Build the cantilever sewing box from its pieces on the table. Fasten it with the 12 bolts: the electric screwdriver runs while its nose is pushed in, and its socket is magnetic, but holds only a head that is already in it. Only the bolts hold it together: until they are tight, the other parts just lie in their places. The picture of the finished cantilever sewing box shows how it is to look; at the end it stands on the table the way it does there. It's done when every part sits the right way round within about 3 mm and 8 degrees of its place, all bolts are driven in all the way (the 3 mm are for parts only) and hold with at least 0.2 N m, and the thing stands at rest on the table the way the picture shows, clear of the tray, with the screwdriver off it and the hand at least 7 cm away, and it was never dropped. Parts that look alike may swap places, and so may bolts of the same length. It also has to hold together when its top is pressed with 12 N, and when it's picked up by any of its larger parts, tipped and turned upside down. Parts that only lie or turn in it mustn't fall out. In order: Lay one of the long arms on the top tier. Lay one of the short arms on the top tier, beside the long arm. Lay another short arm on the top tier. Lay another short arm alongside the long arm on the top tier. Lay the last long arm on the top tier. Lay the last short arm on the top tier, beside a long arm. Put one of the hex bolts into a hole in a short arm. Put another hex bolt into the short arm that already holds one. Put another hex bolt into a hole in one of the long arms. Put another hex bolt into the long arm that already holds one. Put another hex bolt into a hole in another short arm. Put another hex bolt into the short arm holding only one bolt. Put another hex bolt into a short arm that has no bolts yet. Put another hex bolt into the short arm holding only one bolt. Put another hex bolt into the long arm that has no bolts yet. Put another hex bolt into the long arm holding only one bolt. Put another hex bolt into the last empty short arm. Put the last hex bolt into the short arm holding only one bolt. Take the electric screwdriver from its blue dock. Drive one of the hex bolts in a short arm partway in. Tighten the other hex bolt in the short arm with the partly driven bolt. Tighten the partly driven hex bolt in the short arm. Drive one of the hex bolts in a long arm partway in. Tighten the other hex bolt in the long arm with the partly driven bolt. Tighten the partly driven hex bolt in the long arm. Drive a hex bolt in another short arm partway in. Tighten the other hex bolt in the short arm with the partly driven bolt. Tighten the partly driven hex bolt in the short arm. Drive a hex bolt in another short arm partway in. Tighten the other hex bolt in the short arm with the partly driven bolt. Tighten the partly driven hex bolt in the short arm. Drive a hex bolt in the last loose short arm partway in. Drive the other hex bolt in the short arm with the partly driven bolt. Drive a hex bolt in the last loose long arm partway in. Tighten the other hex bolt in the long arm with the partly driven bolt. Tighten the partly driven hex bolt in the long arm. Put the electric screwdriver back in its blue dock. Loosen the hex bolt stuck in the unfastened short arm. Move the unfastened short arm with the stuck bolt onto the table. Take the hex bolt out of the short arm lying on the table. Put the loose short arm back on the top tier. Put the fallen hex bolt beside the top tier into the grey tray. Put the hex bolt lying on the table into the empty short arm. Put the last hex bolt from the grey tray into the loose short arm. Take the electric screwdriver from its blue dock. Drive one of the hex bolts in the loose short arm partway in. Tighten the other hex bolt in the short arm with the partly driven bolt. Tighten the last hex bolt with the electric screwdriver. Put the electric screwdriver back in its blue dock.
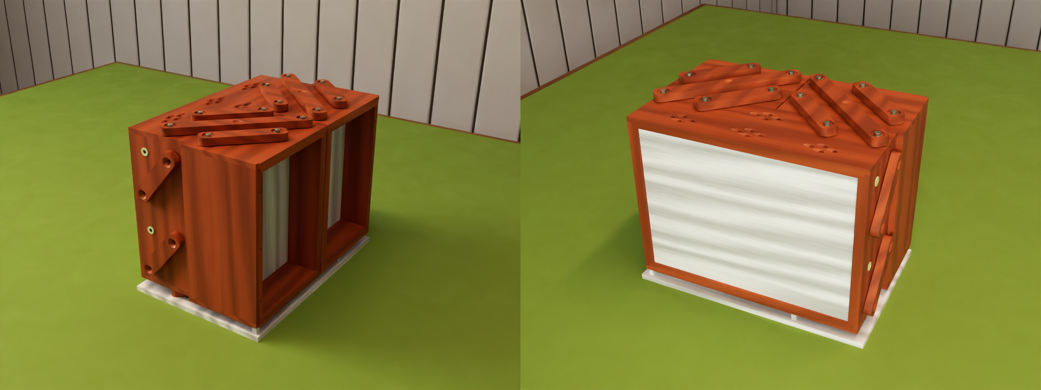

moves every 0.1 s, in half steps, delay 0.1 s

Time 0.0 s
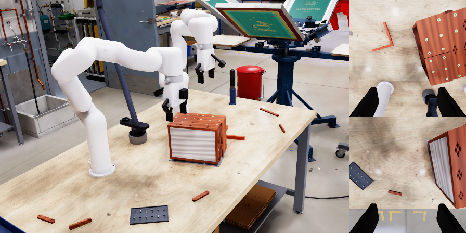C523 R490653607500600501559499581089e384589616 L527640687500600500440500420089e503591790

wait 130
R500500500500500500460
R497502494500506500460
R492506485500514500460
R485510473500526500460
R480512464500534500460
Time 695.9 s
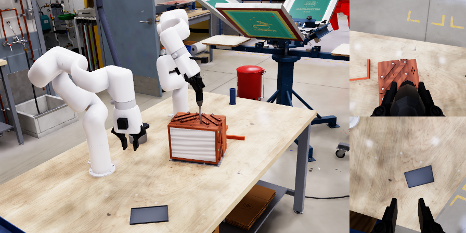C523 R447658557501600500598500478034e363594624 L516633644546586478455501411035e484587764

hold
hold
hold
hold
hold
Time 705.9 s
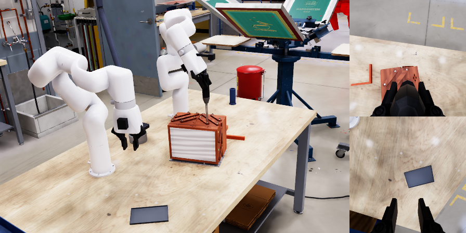C523 R447658557501600500598500478034e363594624 L524630642546586478454501411035e488587762

L500500498
hold
hold
hold
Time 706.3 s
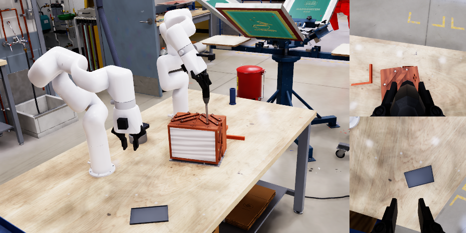C523 R447658557501600500598500478034e363594624 L524630642546586478454502411035e488587762

hold
hold
hold
hold
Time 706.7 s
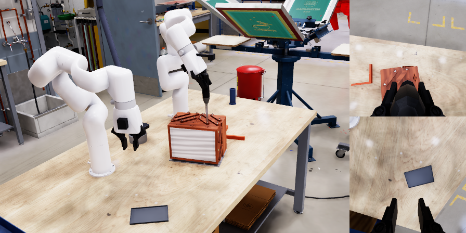C523 R447658557501600500598500478034e363594624 L524630642546586478454502411035e488587762

hold
hold
hold
hold
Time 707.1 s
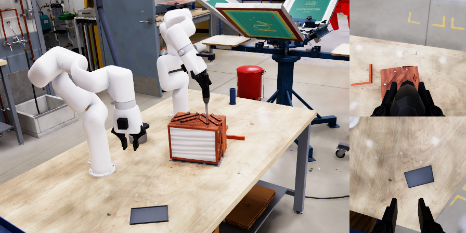C523 R447658557501600500598500478034e363594624 L524630642546586478454502411035e488587762

hold
hold
L502494500
L500484500
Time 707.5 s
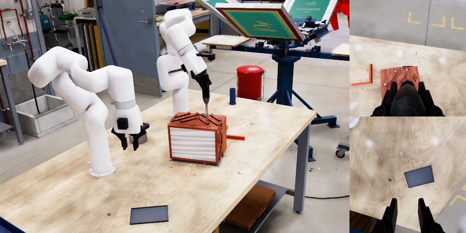C523 R447658557501600500598500478034e363594624 L524630642546586478454502411035e488587762

L504472500
L506462495
L508470495500500502500
L506484495
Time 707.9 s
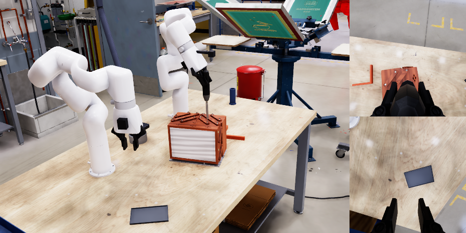C523 R447658557501600500598500478034e363594624 L524626641546586478454501411035e488587761

hold
hold
hold
hold
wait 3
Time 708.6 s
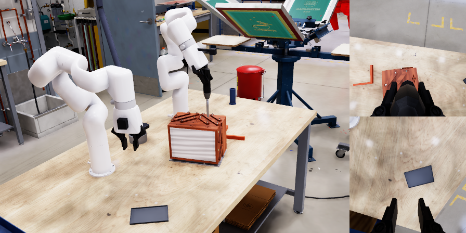C523 R447658557501600500598500478034e363594624 L525624641545586478454501411035e489587760

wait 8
L498502502
L496508504
L497514506
L497516506
L497514506
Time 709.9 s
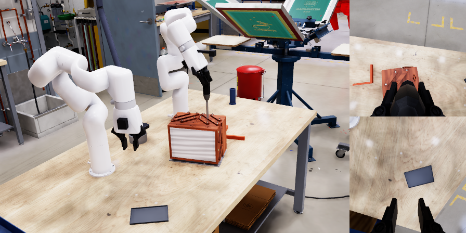C523 R447658557501600500598500478034e363594624 L525626642545586478454501411035e488587761

L496512504
L498510502
L500508500
L500506500
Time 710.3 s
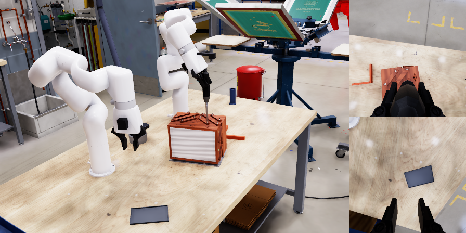C523 R447658557501600500598500478034e363594624 L524629642545586478454501411035e488587762

L500504500
L500504500
L500506500
L500508500
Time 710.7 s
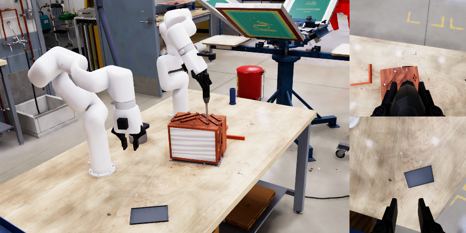C523 R447658557501600500598500478034e363594624 L524630642545586477454501411035e488587763

hold
hold
L500506502
hold
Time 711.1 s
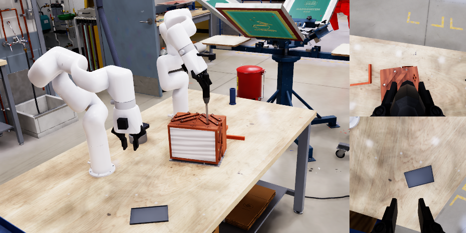C523 R447658557501600500598500478034e363594624 L524630642545586477454501411035e488587762

hold
L500504502
hold
hold
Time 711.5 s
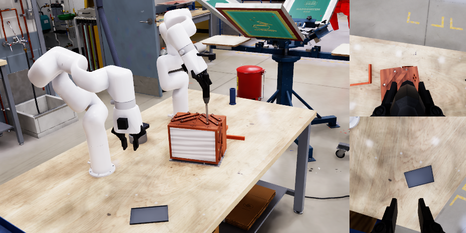C523 R447658557501600500598500478034e363594624 L524630642545586477454501411035e487587763

hold
hold
hold
hold
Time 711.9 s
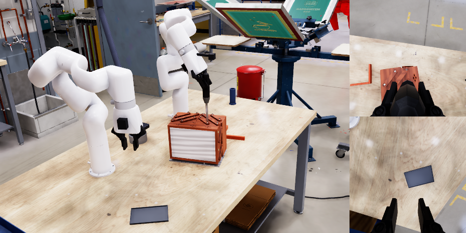C523 R447658557501600500598500478034e363594624 L524630642545586477454500411035e487587763

hold
hold
hold
hold
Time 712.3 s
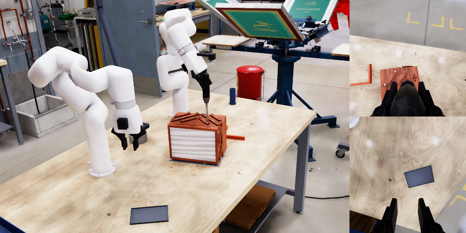C523 R447658557501600500598500478034e363594624 L524630642545586477454500411035e487587763

hold
hold
L500504500
hold
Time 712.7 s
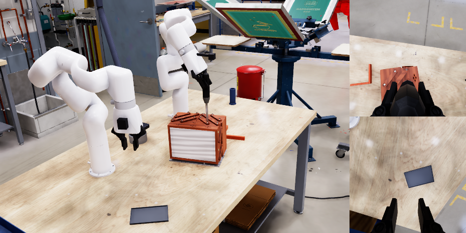C523 R447658557501600500598500478034e363594624 L524630642545586477454500411035e487587763

hold
L500502502
hold
hold
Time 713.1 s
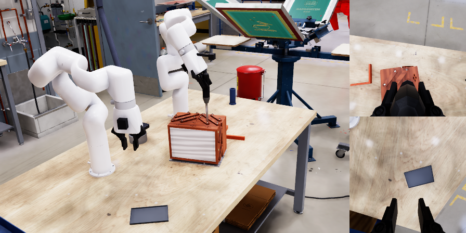C523 R447658557501600500598500478034e363594624 L524630642545586477454501411035e487587763

hold
hold
hold
hold
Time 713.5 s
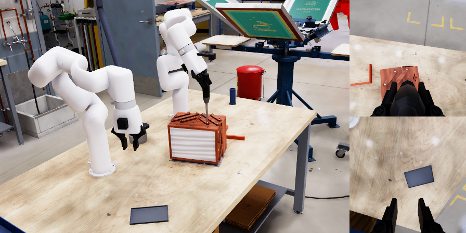C523 R447658557501600500598500478034e363594624 L524630642545586477454501411035e487587763

hold
hold
hold
hold
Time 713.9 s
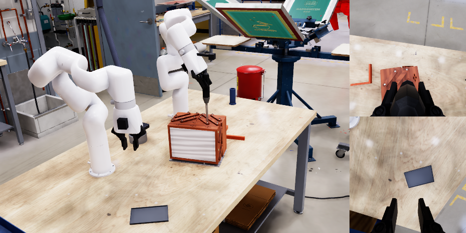C523 R447658557501600500598500478034e363594624 L524630642545586477454501411035e487587763

hold
hold
hold
L500500500
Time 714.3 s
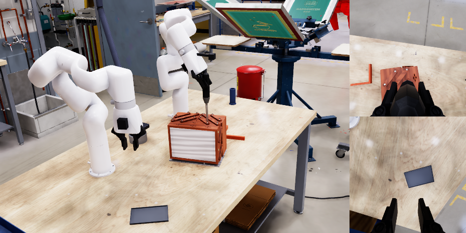C523 R447658557501600500598500478034e363594624 L524630642545586477454501411035e487587763

hold
hold
hold
hold
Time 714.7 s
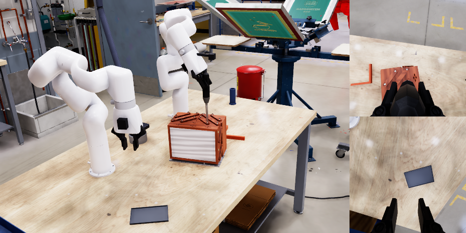C523 R447658557501600500598500478034e363594624 L524630642545586477454501411035e488587763

hold
hold
hold
hold
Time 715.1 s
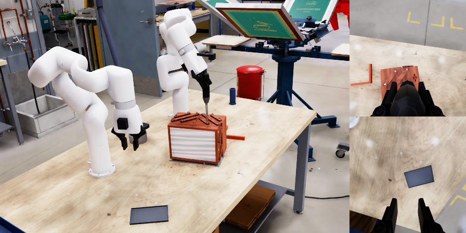C523 R447658557501600500598500478034e363594624 L524630642545586477454501411035e488587762

hold
L502502498
hold
L502502498
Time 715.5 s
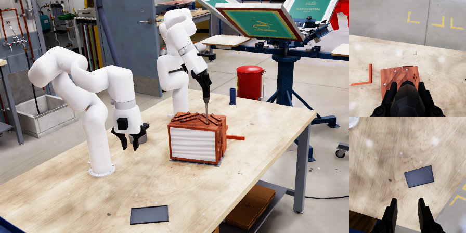C523 R447658557501600500598500478034e363594624 L524630642545586478454501411035e488587762

L502500498
hold
L500500498
L500500498
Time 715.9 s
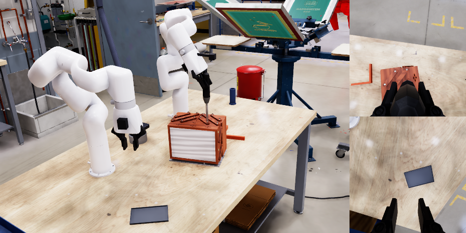C523 R447658557501600500598500478034e363594624 L524630642545587478454501411035e488587762

L500500496
hold
hold
L500500498
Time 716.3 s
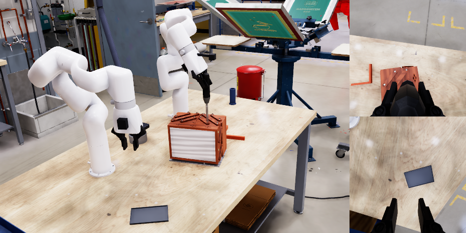C523 R447658557501600500598500478034e363594624 L524630641545587478454501411035e488587761

hold
hold
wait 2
L500502500
hold
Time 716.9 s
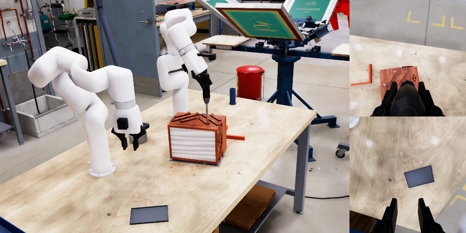C523 R447658557501600500598500478034e363594624 L524630641545586478454501411035e488587761

L500502502
hold
hold
L502500500
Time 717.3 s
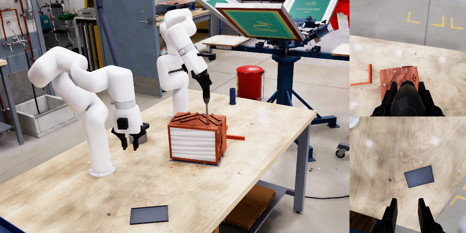C523 R447658557501600500598500478034e363594624 L524630641545586478454501411035e488587762

hold
hold
hold
hold
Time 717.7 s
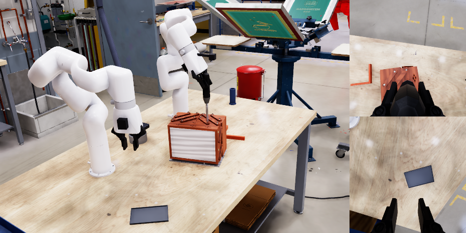C523 R447658557501600500598500478034e363594624 L524630641545587478454501411035e488587761

hold
hold
hold
L500496498
L498494498500496498500
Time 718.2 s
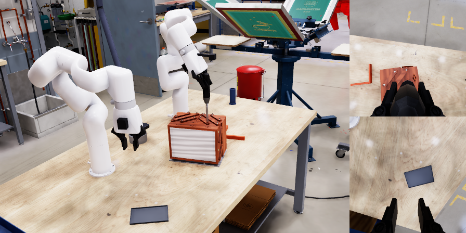C523 R447658557501600500598500478034e363594624 L524630641545587478454501411035e488587761

L498494498500486498500
L498494500500476500500
L500496500500468500500
L500496500500466500500
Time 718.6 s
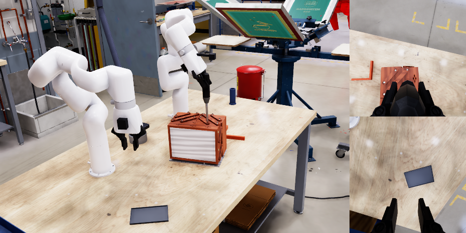C523 R447658557500600500598500478034e363594624 L524629641547587484465501406035e489587759

L498498498500466500500
L500500500500470500500
L500502500500482500500
L498502500
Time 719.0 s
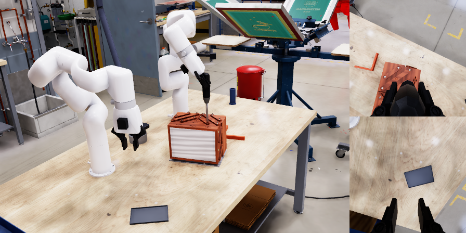C523 R447658557500600500598500478034e363594624 L525630641550587494487501401035e493588752

L498502500
L500504500
L500502500
L500502500
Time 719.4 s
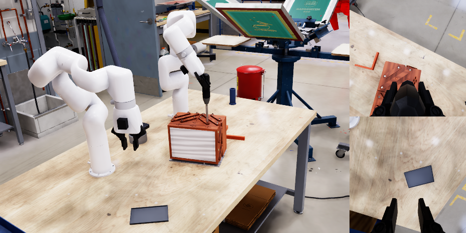C523 R447658557501600500598500478034e363594624 L524630641550586495487501401035e493588751

L500504500
hold
hold
hold
hold
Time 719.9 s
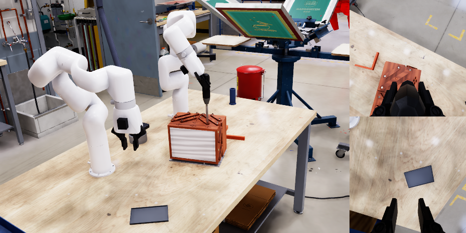C523 R447658557501600500598500478034e363594624 L524630641550586495487501401035e493588751

hold
hold
hold
hold
hold
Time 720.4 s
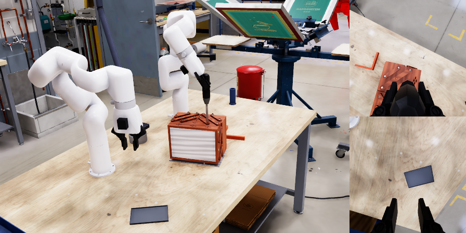C523 R447658557501600500598500478034e363594624 L524630641550586495487501401035e493588751

hold
hold
hold
L500502500
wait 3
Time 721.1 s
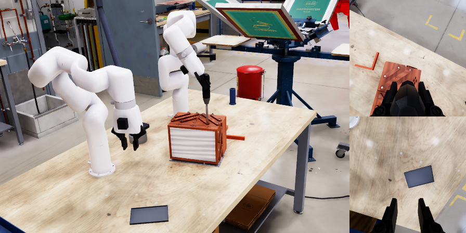C523 R447658557501600500598500478034e363594624 L524630641550586495487501401035e493588751

L500500500
hold
hold
hold
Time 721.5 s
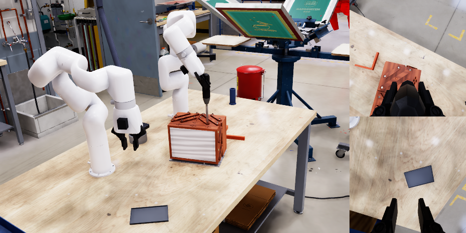C523 R447658557501600500598500478034e363594624 L524630641550586495487501401035e493588751

hold
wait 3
L500502500
L500508502
L500514504
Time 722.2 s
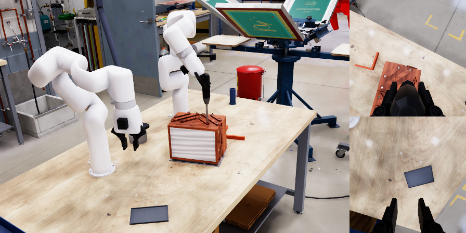C523 R447658557501600500598500478034e363594624 L524630641550586495487501401035e493588751

L500514504
L500514502
hold
hold
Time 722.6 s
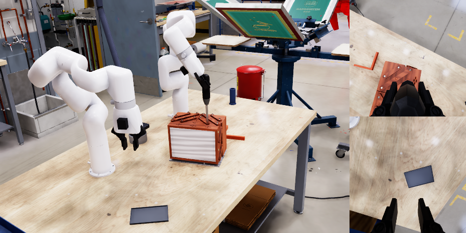C523 R447658557501600500598500478034e363594624 L524631642550586494487501401035e493587752

hold
hold
hold
hold
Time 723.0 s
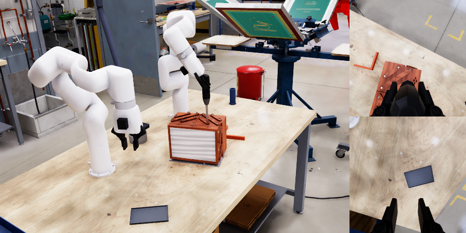C523 R447658557501600500598500478034e363594624 L524631642550586494487501401035e493587752

L500512502
hold
hold
hold
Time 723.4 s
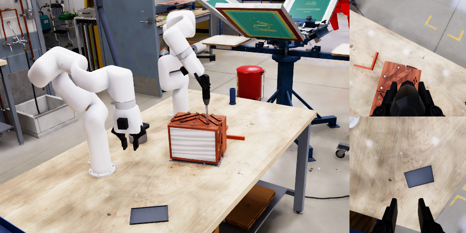C523 R447658557501600500598500478034e363594624 L524631642550586494487500401035e493587752

L502504500
L502498500
L502498498
L500500498
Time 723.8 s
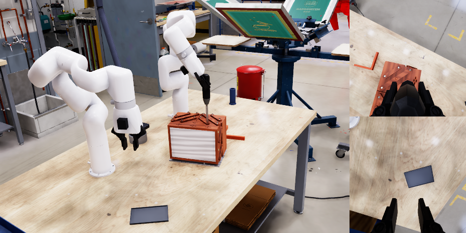C523 R447658557501600500598500478034e363594624 L524631641550586494487501401035e493588752

hold
hold
hold
hold
hold
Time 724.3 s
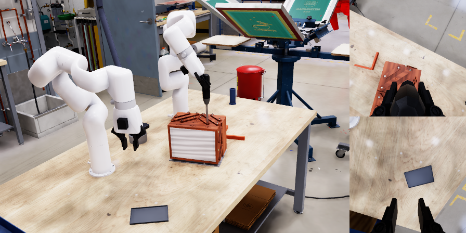C523 R447658557501600500598500478034e363594624 L524631641550586495487501401035e493588751

hold
L500504502
L500508502
L500512504
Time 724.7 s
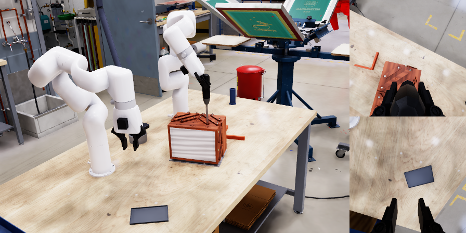C523 R447658557501600500598500478034e363594624 L524631641550586495487501401035e493588751

L500514502
hold
L500512502
hold
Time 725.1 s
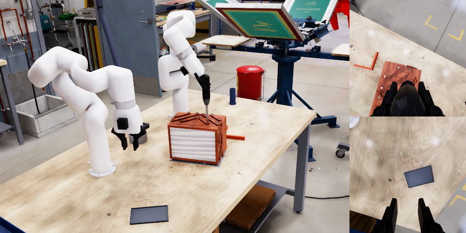C523 R447658557501600500598500478034e363594624 L524632641550586494487501401035e493587752

hold
hold
hold
hold
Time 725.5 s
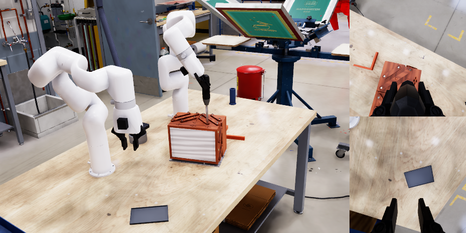C523 R447658557501600500598500478034e363594624 L524632642550586494487500401035e493587752

hold
hold
hold
L500512500
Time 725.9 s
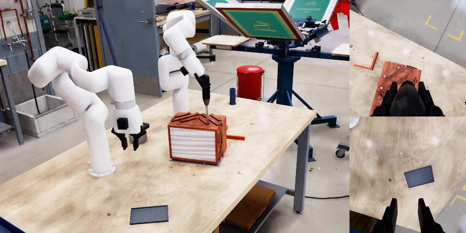C523 R447658557501600500598500478034e363594624 L524632642550586494487500401035e493587752

hold
hold
L500510502
L500508502
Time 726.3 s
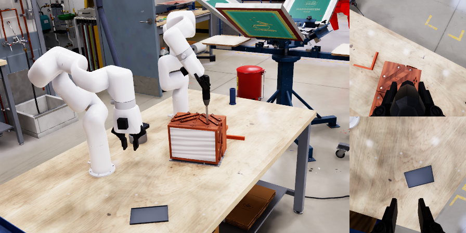C523 R447658557501600500598500478034e363594624 L524632641550586494487501401035e493587752

L500502500
L500498500
L500496498
L500494500
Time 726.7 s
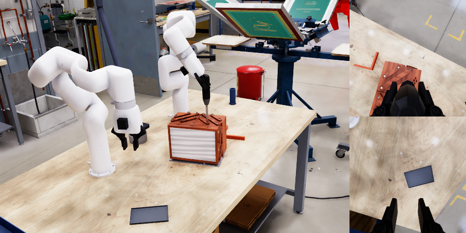C523 R447658557501600500598500478034e363594624 L524631641550586494487501401035e493588752

hold
L500496500
hold
hold
